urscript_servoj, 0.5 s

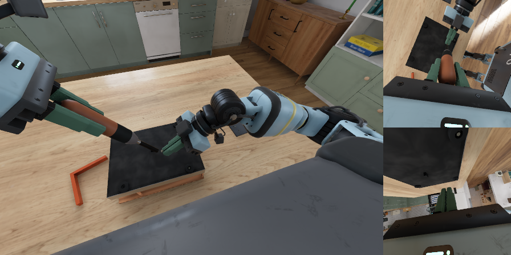R joints 80 44 -64 127 -96 54 -18, 386 -17 183, 0 79 -61, -100 0 0, 2. L joints 119 42 -61 121 -69 89 5, 384 90 361, 1 -44 -90, -98 -16 7, 32. Torso joints 412. Base. Head -18 53. Camera 181 -23 550, 57 -19 -80, -32 -95 0
servoj([1.3992, 0.7678, -1.1119, 2.2198, -1.6721, 0.9436, -0.3182]) # right
rq_move(251) # right
servoj([2.0706, 0.7261, -1.0657, 2.1150, -1.1985, 1.5453, 0.0873]) # left
rq_move(181) # left
set_torso([0.412])
set_base([0.000, 0.000, 0.0000])
set_head([-0.3205, 0.9243])

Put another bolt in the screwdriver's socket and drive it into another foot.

servoj([1.4005, 0.7680, -1.1106, 2.2203, -1.6703, 0.9446, -0.3175]) # right
rq_move(255) # right
servoj([2.0628, 0.7044, -1.0784, 2.1159, -1.2211, 1.5307, 0.1012]) # left
rq_move(255) # left
set_head([-0.3178, 0.9248])
